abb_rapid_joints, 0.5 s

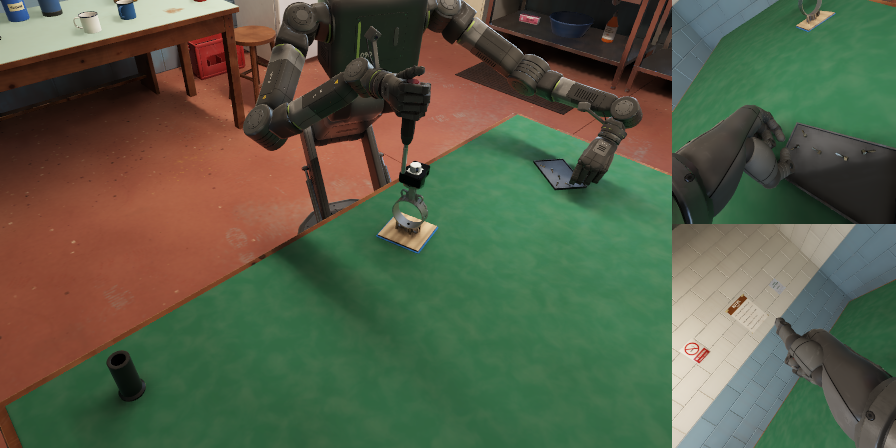R joints 54 31 -39 116 -1 -49 136, 597 -74 395, 58 81 7, 80 -59 12, 0, tips 65 95 80, 22 45 74, 5 41 71, -11 40 71, -29 49 74. L joints 54 41 -18 43 80 -90 -70, 537 430 21, -14 -13 -98, -58 82 -2, 4, tips 18 -33 106, 18 -60 108, 6 -44 74, -10 -40 66, -21 -39 59. Torso joints 246. Base. Camera 1429 -578 835, -73 24 -64, 31 95 0
T_ROB_R: MoveAbsJ [54.2,31.3,-39.4,115.5,-0.7,-48.7,135.8], vmax, fine, tool0;
T_ROB_R: g_MoveTo 0.0;
T_ROB_R: Set_thumb [65.1,94.9,79.9];
T_ROB_R: Set_index [22.0,44.9,73.9];
T_ROB_R: Set_middle [4.9,41.2,71.2];
T_ROB_R: Set_ring [-11.3,40.3,70.7];
T_ROB_R: Set_little [-29.2,48.7,74.2];
T_ROB_L: MoveAbsJ [53.7,41.5,-17.9,42.7,79.9,-90.1,-69.9], vmax, fine, tool0;
T_ROB_L: g_MoveTo 3.6;
T_ROB_L: Set_thumb [17.7,-33.4,106.5];
T_ROB_L: Set_index [18.2,-60.5,107.6];
T_ROB_L: Set_middle [6.3,-43.6,74.2];
T_ROB_L: Set_ring [-9.5,-40.3,65.9];
T_ROB_L: Set_little [-20.9,-39.3,59.4];
Set_torso [245.5];
Set_base [0.0,0.0,0.0];

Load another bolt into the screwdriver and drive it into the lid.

T_ROB_R: MoveAbsJ [53.5,31.0,-39.2,115.4,-1.3,-48.5,136.2], vmax, fine, tool0;
T_ROB_R: Set_thumb [64.0,95.5,79.9];
T_ROB_R: Set_index [22.1,45.0,70.4];
T_ROB_R: Set_middle [4.8,42.9,67.7];
T_ROB_R: Set_ring [-11.3,40.7,67.2];
T_ROB_R: Set_little [-29.0,49.1,74.0];
T_ROB_L: g_MoveTo 3.7;
T_ROB_L: Set_thumb [17.8,-33.6,106.4];
T_ROB_L: Set_index [18.2,-60.0,107.7];
T_ROB_L: Set_middle [6.2,-43.9,73.8];
T_ROB_L: Set_ring [-9.5,-40.4,65.9];
T_ROB_L: Set_little [-20.8,-39.2,59.5];
Set_base [0.1,-0.1,0.0];
